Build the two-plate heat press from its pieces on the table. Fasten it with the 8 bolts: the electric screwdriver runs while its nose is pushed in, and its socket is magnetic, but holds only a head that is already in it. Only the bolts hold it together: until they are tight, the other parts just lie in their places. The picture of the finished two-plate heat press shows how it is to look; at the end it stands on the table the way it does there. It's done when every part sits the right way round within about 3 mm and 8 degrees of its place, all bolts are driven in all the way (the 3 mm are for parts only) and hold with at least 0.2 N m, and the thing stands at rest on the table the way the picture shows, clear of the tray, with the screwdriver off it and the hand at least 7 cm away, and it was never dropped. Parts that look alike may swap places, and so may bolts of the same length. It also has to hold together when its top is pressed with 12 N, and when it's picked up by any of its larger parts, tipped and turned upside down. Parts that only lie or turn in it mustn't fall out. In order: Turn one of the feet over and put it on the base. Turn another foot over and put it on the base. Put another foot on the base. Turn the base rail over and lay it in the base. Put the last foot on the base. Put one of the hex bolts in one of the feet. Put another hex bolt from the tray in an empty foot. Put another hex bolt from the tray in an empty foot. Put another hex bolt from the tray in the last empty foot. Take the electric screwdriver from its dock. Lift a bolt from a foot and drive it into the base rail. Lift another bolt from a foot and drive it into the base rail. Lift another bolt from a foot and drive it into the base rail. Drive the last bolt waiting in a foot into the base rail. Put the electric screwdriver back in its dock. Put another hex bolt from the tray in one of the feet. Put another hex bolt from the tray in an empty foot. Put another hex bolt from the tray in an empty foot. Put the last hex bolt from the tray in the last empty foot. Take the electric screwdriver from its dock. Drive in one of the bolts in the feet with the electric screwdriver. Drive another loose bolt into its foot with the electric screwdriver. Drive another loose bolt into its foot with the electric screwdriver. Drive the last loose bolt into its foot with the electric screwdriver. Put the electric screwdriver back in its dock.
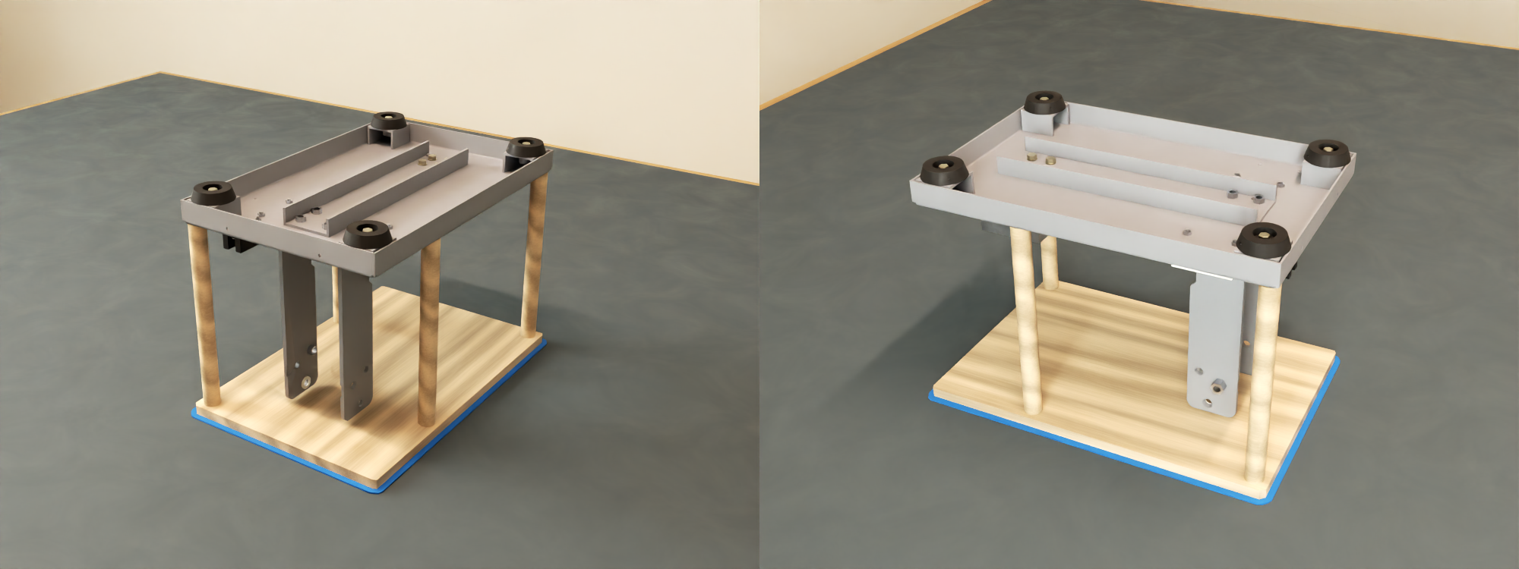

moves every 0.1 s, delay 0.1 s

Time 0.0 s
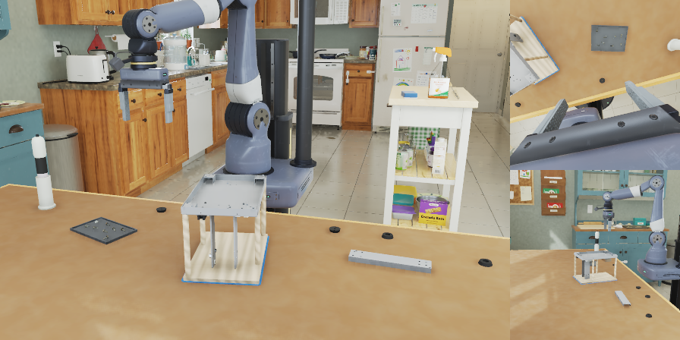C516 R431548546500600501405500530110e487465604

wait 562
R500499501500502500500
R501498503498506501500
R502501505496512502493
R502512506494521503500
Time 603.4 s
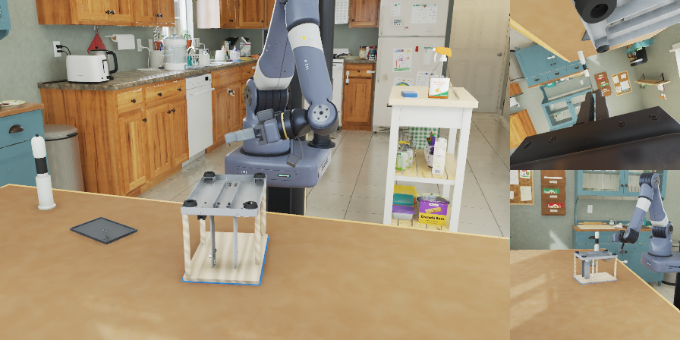C516 R487555524403518514486499401006e531470550

R533516480502496511500
R525523485501496510500
R512523492501497507500
R503520497501498503500
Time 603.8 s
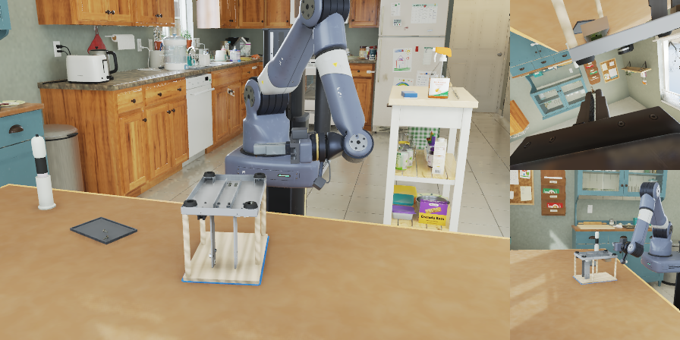C516 R500562516400502507493499400006e543485541

R499513500500499501500
R499506501
hold
hold
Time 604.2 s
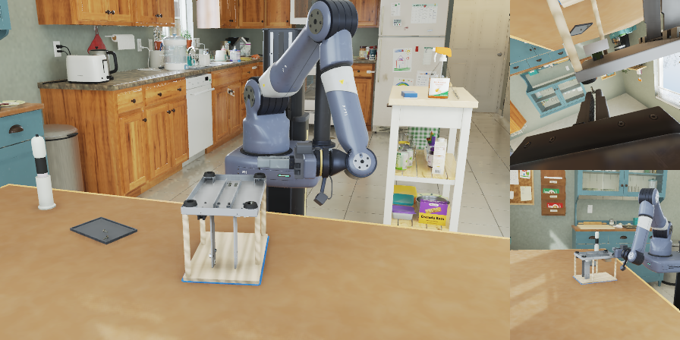C516 R501567516400499506494500400006e544488539

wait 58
R500500500
R500503500
R500507501
R499507501
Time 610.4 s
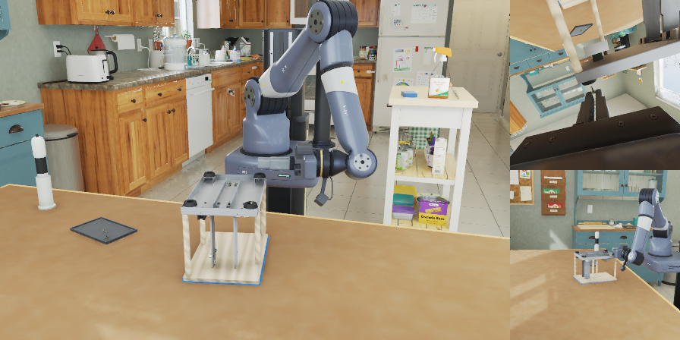C516 R501568515400500506494500400006e545489538

R499506501
R499504501
R499503500
R500501500
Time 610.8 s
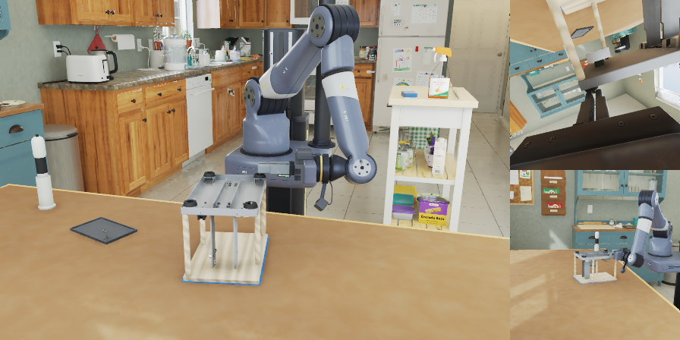C516 R501570515400500506494500400006e545491537

R500500501
R500500502
R499500502
hold
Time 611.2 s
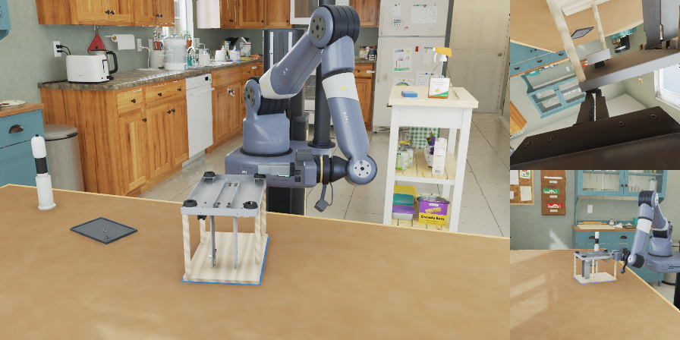C516 R501571516400500506494500400006e545491537

R498500500
hold
R500501501
hold
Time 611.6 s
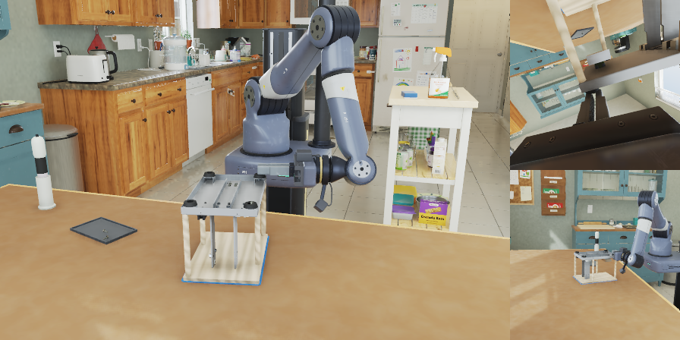C516 R501571516400500506494500400006e545491537

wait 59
R499500501
R499501501500500500515
R499501501500500500506
hold
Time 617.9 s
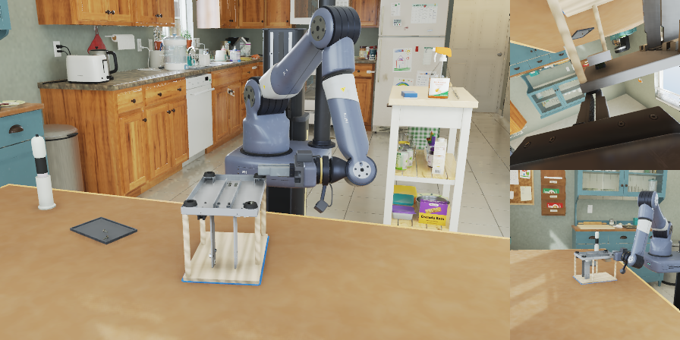C516 R501571516400499506494500400012e545492537

hold
R499499501
R499492501500500499500
R499481501500501497500
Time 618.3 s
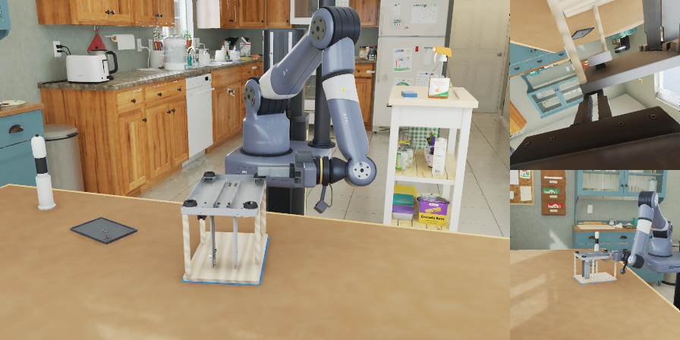C516 R501570516400500506494500400012e545490538

R493472504499502494500
R485467508499502490500
R473474514499503487500
R462486520498504485505
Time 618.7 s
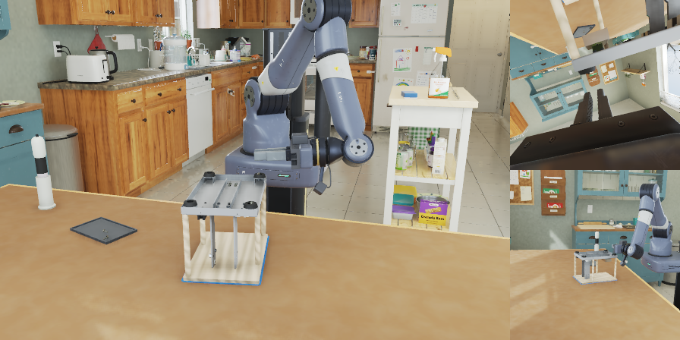C516 R496559518401511509491500400012e536474547

R456496522498504484500
R455501523498504484500
R454504522497504483500
R453507520497504482500
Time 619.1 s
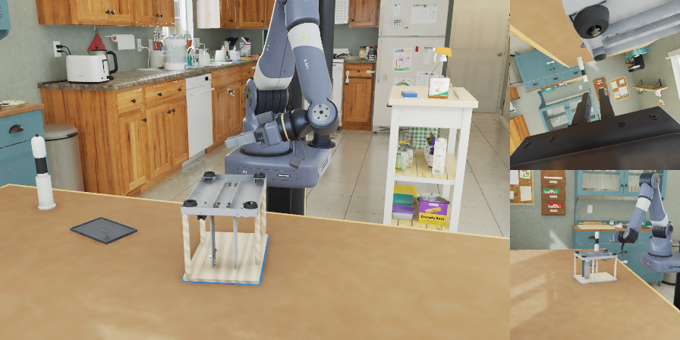C516 R477558527407535514485500401017e519461559

R454510515497504481500
R454512512496504481503
R454515508496504481500
R454517505496504481504
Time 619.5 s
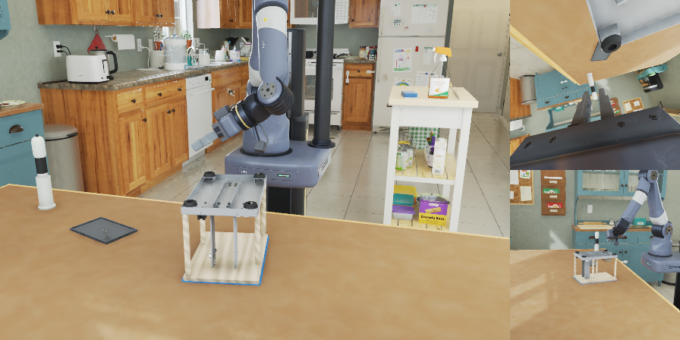C516 R457563533422560517479500402020e504455568

R455519501495505481500
R456520499495505481500
R455522496494504481500
R456522494494504482504
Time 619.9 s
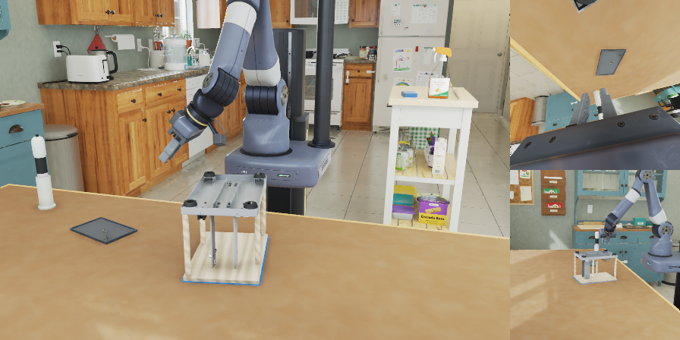C516 R438572534444581517472501404022e489457570

R458522493494504482500
R458524492494504483500
R460526493494504484500
R461528493494503484500
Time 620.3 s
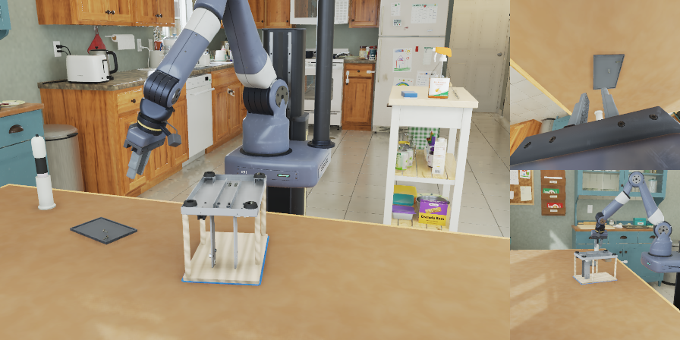C516 R417584530471595512465501406026e472465566

R464531493494503485500
R467535494493503486504
R476536495494503488500
R485535497495503490500
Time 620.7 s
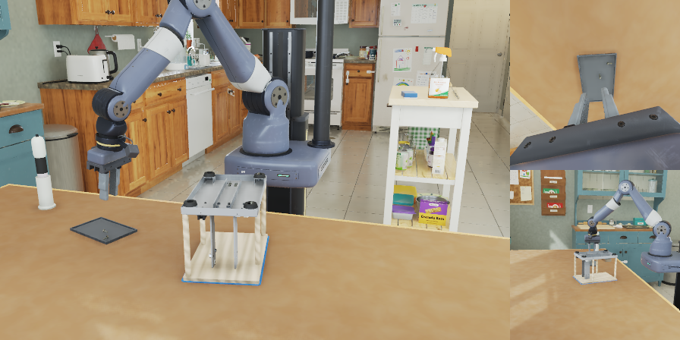C516 R404596528491599505461501408030e454479562

R494529499497502493500
R499522500498501496500
R501513500
R500506500499500500503
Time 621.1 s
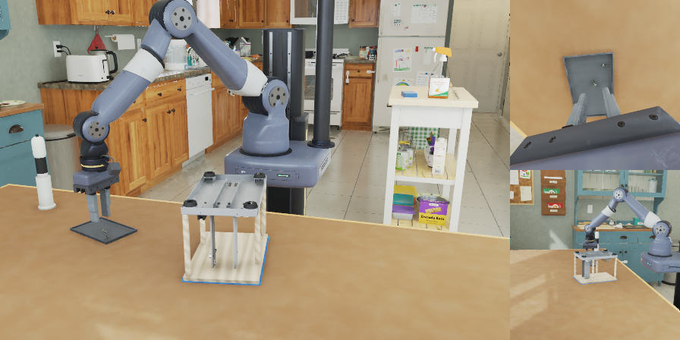C516 R402608527501600501459501409030e447487560

R500502500
R501501501500500500495
hold
hold
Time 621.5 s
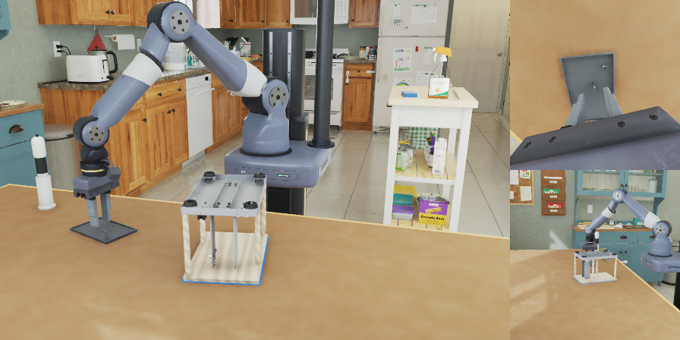C516 R402609527500600501459501409027e447487560

hold
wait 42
R500502500500500500485
R499508500500501500500
R499512500
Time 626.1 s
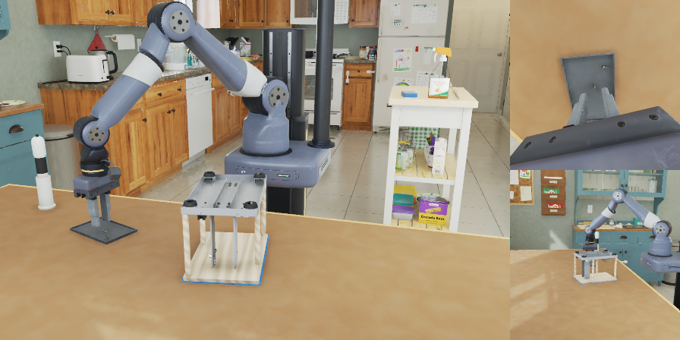C516 R402610527500600501459501409022e446489560

R500510501
R501506501
R501503500
R500502500
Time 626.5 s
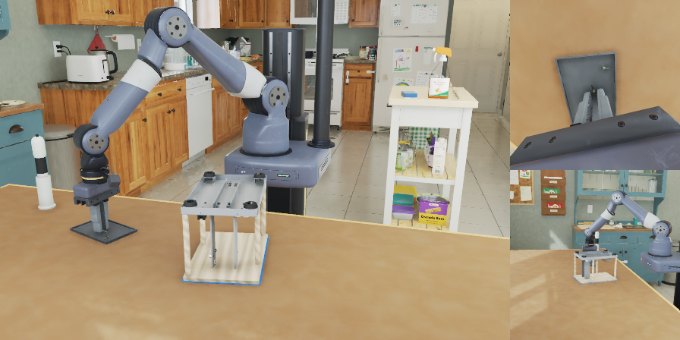C516 R402614527501600501458501409012e445491559

R500502500
hold
R501501501499500500488
hold
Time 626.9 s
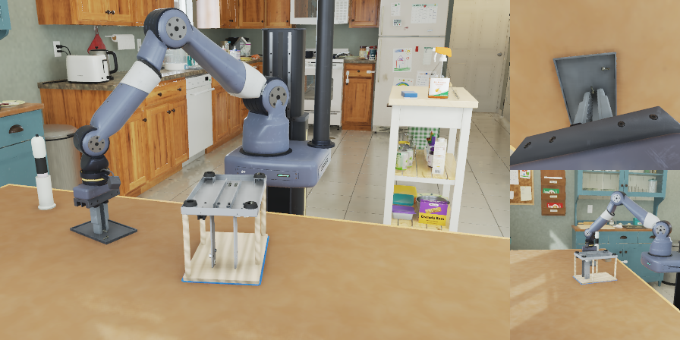C516 R401615527500600501458501409012e445491559

hold
hold
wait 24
R501500501
R501491501
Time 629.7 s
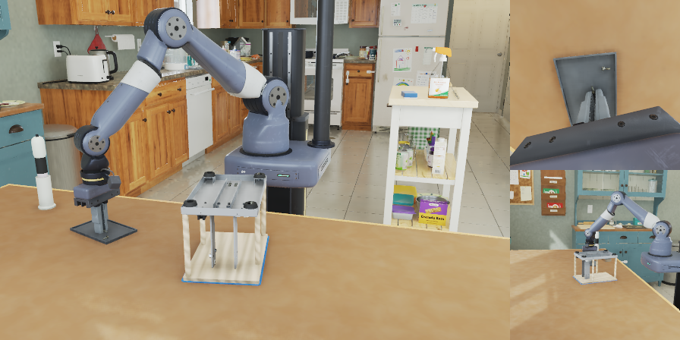C516 R401615527500600500458500409006e445491559

R501479501
R501465500
R504457500
R515458499501499502500
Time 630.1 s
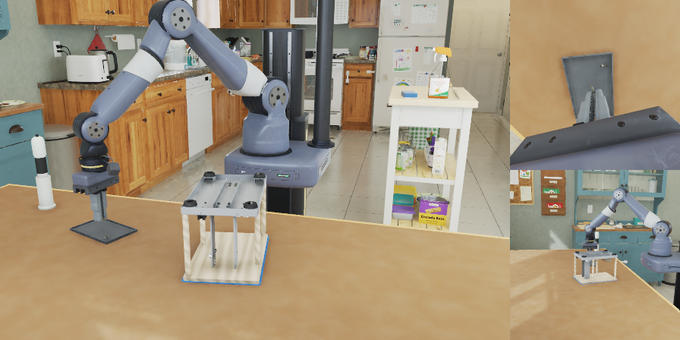C516 R402602527500600500458500409006e450482562

R527465499502498504500
R535470499504493510500
R537475499507487516500
R538478498507484521500
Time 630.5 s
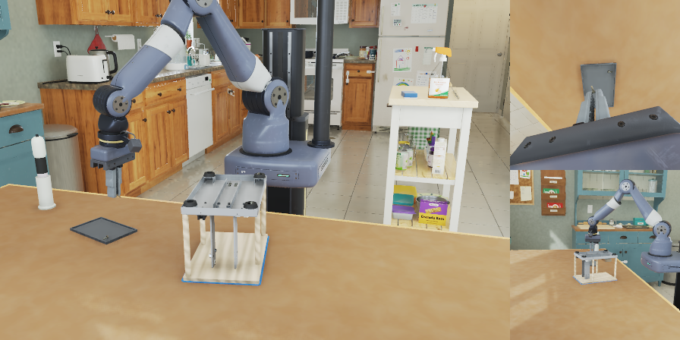C516 R418587526481598506471500404006e466469564

R539481497506482524500
R539483497505481525500
R538483497504481526500
R536483496501482525500
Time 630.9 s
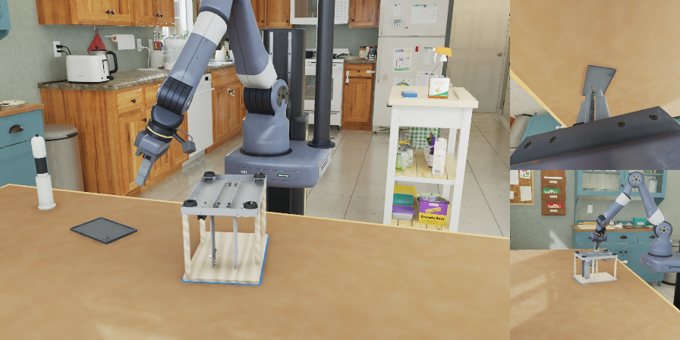C516 R434580524444583501499501400006e485460565

R536483494499481525500
R536482493497481525500
R537482492495482525500
R539482492493483524500
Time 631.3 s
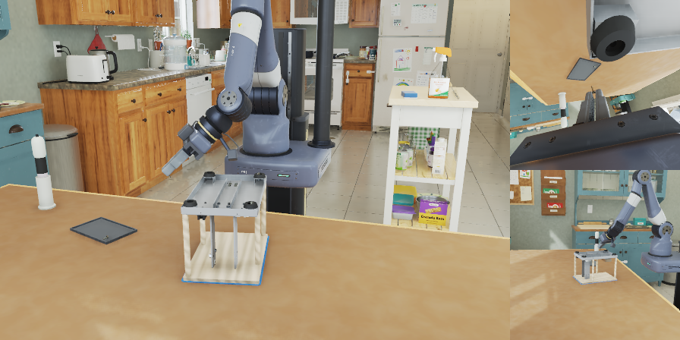C516 R449573522422560482524501403006e500458563

R539484492492484522500
R536486493493486518500
R532489494494489514500
R523495497496493509500
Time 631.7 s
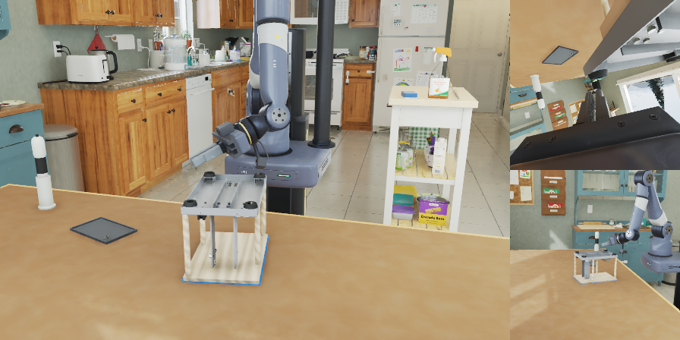C516 R465567518416535459544500410006e513462556

R515500499498496505500
R507502499
R504502500
hold
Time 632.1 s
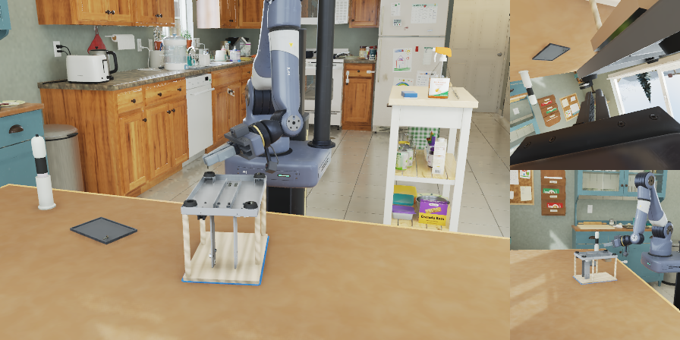C516 R470567518416530455547500412006e518465553

hold
hold
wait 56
R500501500
R500503500
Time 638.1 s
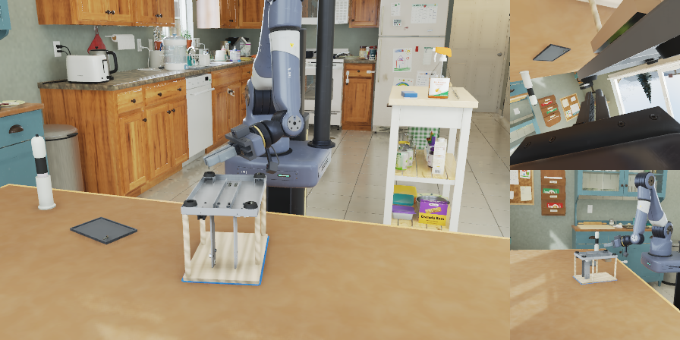C516 R470567518416531456547500412006e518465552

R500505501
R500506501
R500506500
R499504500
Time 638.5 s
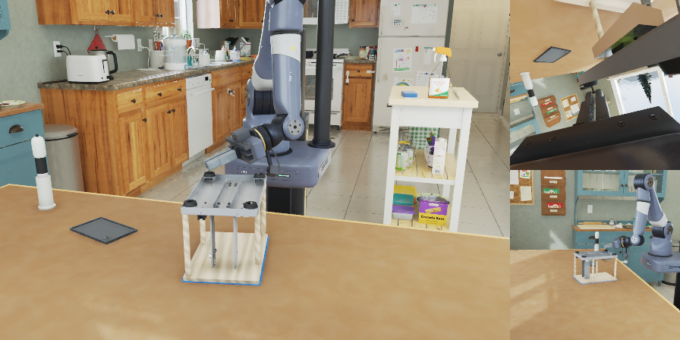C516 R470570518416531456547500412006e519468549

hold
R500500501
hold
R500501502
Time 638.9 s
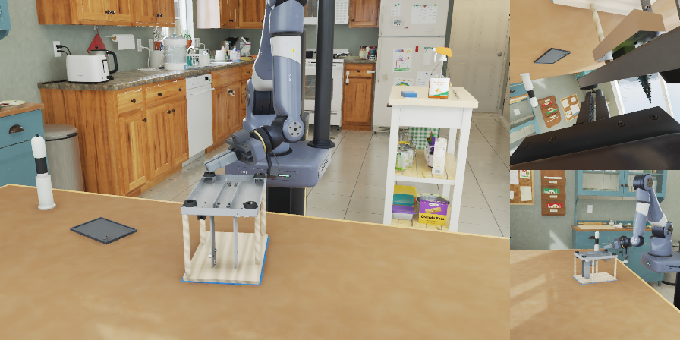C516 R471570518416531456547500412006e519468549

R499501502
R498500500
hold
R499501500
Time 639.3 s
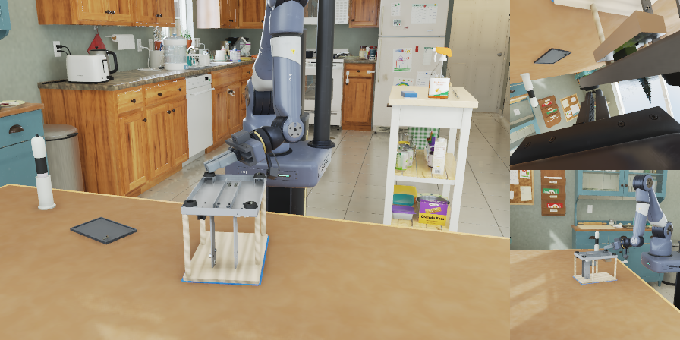C516 R470571518416531456547500412006e519468548

R500501501
hold
hold
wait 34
R500501501
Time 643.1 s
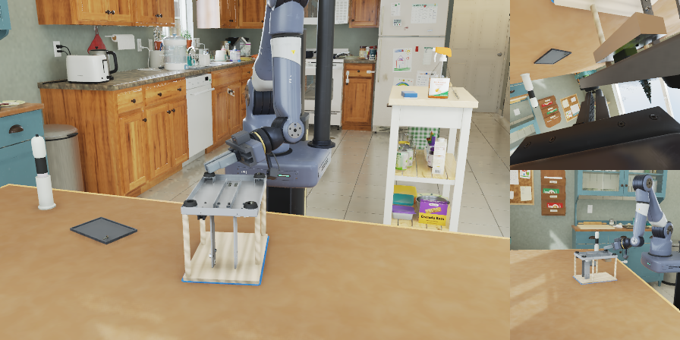C516 R470571518416531456547500412006e519469548

R500501501499500500514
R500501501499500500506
R499500501
hold
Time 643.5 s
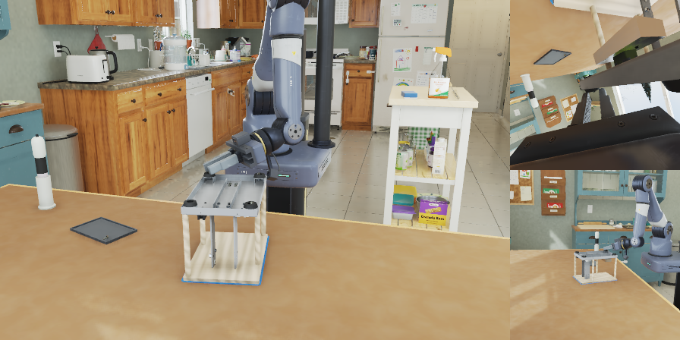C516 R471572518416530455547500412020e519469547

hold
hold
hold
hold
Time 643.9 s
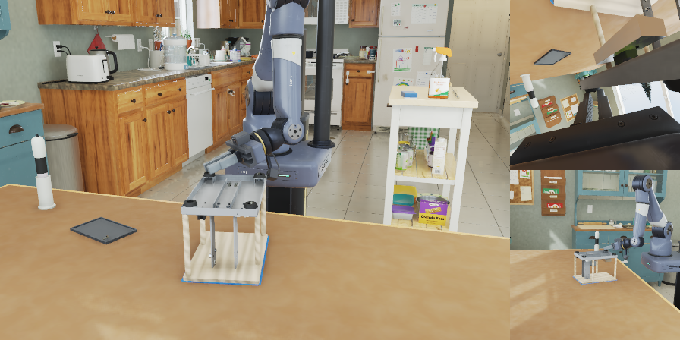C516 R470572518416530455547500412012e519469547

R499495501501502499500
R498486502501505498500
R490482507501511497500
R477488515502520494500
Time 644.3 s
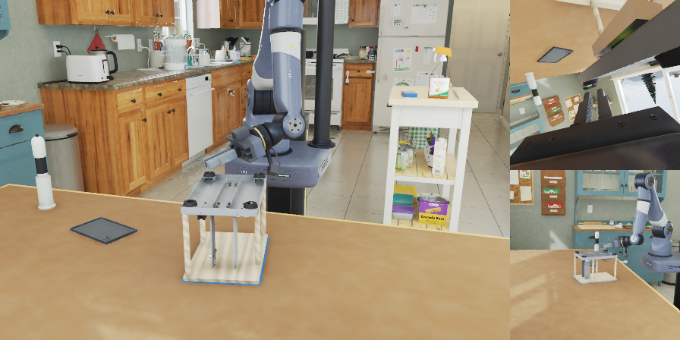C516 R469567519413533463539500408012e517464554

R468495520502527491500
R468500521502530490500
R469504520501531490505
R472507516499531490500
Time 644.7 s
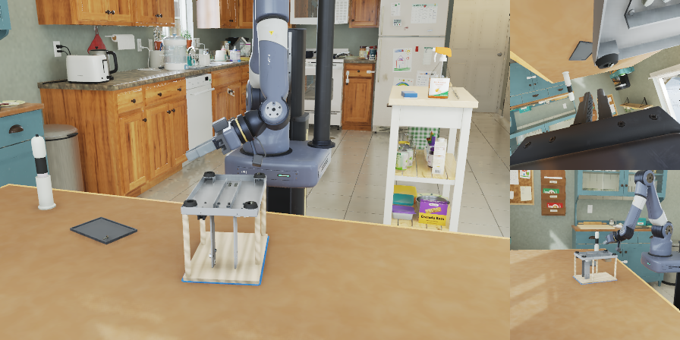C516 R454567529413548508491500400017e507461558

R474510512498531490503
R475512509497531490500
R477514506496531490500
R479515503495531491500
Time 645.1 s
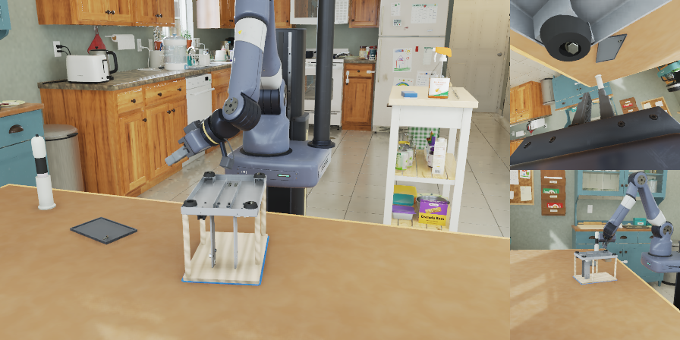C516 R444572532430560539451500413016e495465553

R481516501494530492504
R482516500493530493500
R483516498492530494503
R483517496491530494500
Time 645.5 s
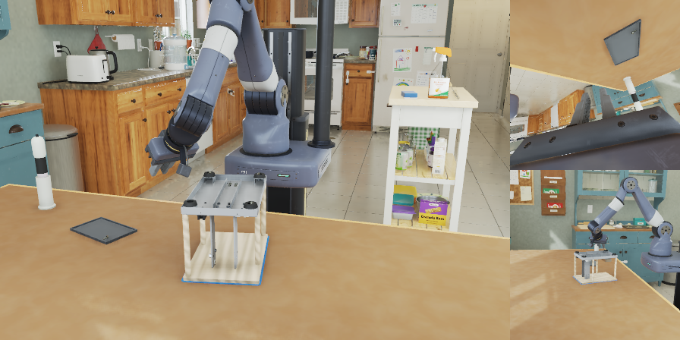C516 R436579531460571558418500443021e482473548

R483518494491531495500
R483518493491531497500
R483518492490530498504
R483518492489530499500
